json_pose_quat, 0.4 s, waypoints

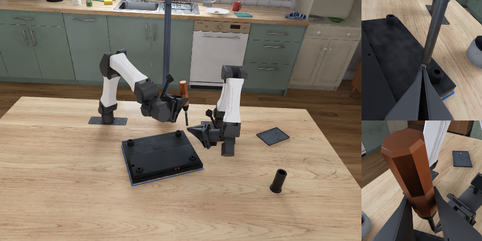R 231 89 266, -58 75 -31, 76 64 14, 31. L 242 124 109, -25 -92 -31, -96 27 -3, 1. Camera 1206 47 850, -81 3 -58, 0 100 5
{"right": {"position": [0.231, 0.089, 0.266], "rotation": [0.507, -0.302, -0.750, -0.299], "gripper": 0.031}, "left": {"position": [0.242, 0.124, 0.109], "rotation": [0.460, 0.482, -0.651, 0.364], "gripper": 0.001}}

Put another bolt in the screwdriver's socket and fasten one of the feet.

{"right": {"rotation": [0.504, -0.304, -0.749, -0.303], "gripper": 0.021}, "left": {"position": [0.241, 0.123, 0.117], "rotation": [0.459, 0.482, -0.651, 0.365], "gripper": 0.000}}
